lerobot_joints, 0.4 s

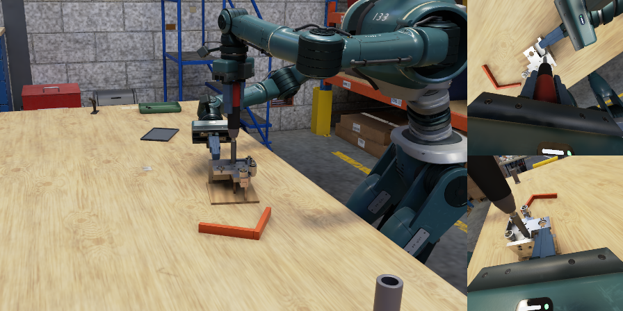R joints 51 15 -61 60 117 -57 98, 528 68 844, -6 93 -37, 100 6 0, 0. L joints 88 26 -81 90 -92 99 21, 485 88 973, -1 0 -100, -68 -73 0, 31. Torso joints 369. Base. Camera 585 1378 1267, -7 -95 -31, -100 7 1
{"right_j1.pos": 51.3, "right_j2.pos": 14.7, "right_j3.pos": -60.6, "right_j4.pos": 59.6, "right_j5.pos": 117.1, "right_j6.pos": -57.1, "right_j7.pos": 97.7, "right_grip.pos": 0, "left_j1.pos": 87.9, "left_j2.pos": 25.6, "left_j3.pos": -80.6, "left_j4.pos": 89.8, "left_j5.pos": -91.7, "left_j6.pos": 98.8, "left_j7.pos": 21.2, "left_grip.pos": 28, "t1.pos": 369.5, "forward.pos": 0.0, "left.pos": 0.0, "turn_left.pos": 0.0}

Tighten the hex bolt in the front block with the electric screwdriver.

{"right_j1.pos": 51.2, "right_j2.pos": 14.3, "right_j3.pos": -60.8, "right_j4.pos": 58.5, "right_j5.pos": 117.0, "right_j6.pos": -57.4, "right_j7.pos": 97.2, "right_grip.pos": 0, "left_j1.pos": 86.2, "left_j2.pos": 25.7, "left_j3.pos": -80.1, "left_j4.pos": 89.8, "left_j5.pos": -93.1, "left_j6.pos": 98.6, "left_j7.pos": 21.0, "left_grip.pos": 0, "t1.pos": 371.1, "forward.pos": 0.0, "left.pos": 0.0, "turn_left.pos": 0.0}
